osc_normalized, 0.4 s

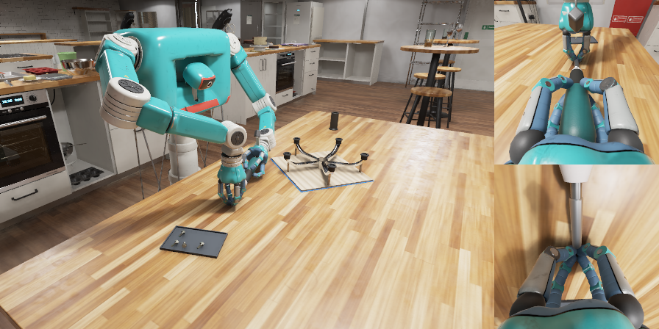R 423 -220 13, 0 -1 -100, 86 -51 0, 5, tips 0 -8 123, 9 0 122, 0 10 122, -9 0 123. L 381 -58 44, 25 -95 -21, -65 -32 69, 25, tips 0 16 122, 16 0 122, 0 -22 122, -23 0 122. Base. Camera 930 -890 512, -51 76 -41, 83 56 0

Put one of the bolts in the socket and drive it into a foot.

[0.000, 0.000, 0.000, 0.000, 0.000, 0.000, 0.90, 0.000, -0.012, -0.003, 0.000, 0.000, 0.000, 0.000, 0.000, 0.000, 0.000, 0.000, 0.000, 0.004, -0.024, -0.005, 0.000, 0.000, 0.000, 0.84, 0.000, 0.000, -0.006, 0.006, 0.000, 0.000, 0.000, 0.000, -0.006, 0.000, 0.000, -0.006, 0.000, 0.000, 0.000]
